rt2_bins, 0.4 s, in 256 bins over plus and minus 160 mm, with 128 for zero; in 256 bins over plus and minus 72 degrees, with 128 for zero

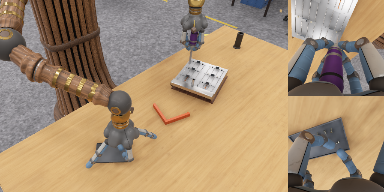R 780 -316 781, -1 -1 -100, 97 -26 -1, 13, tips 0 -17 163, 146 0 157, 0 16 163, -143 0 160. L 620 295 952, 5 1 -100, -15 -99 -2, 19, tips 0 20 177, 21 0 178, 0 -18 177, -17 0 178. Base. Camera 1260 -660 1630, -53 51 -68, 69 72 0

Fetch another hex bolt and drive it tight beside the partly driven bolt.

0 129 130 116 128 128 128 238 128 128 128 128 128 128 128 128 128 128 128 128 128 128 128 128 128 128 250 128 128 129 128 128 128 128 128 128 128 128 128 128 128 128
